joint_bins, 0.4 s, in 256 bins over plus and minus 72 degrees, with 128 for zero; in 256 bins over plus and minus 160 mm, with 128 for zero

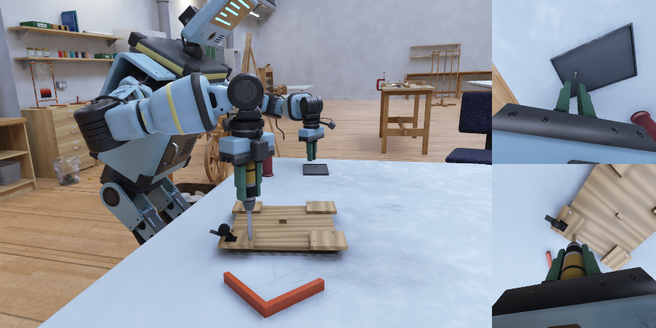R joints 86 73 -45 94 -99 103 -134, 472 -512 141, -2 0 -100, 51 86 -1, 30. L joints 90 46 -65 104 70 -97 -154, 503 244 40, 1 1 -100, -45 -89 -1, 14. Torso joints 365. Base. Camera 694 -1209 385, -30 92 -24, 95 30 -4

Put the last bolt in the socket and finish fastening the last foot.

128 128 128 128 128 128 128 1 126 126 126 123 125 131 125 21 128 128 128 128
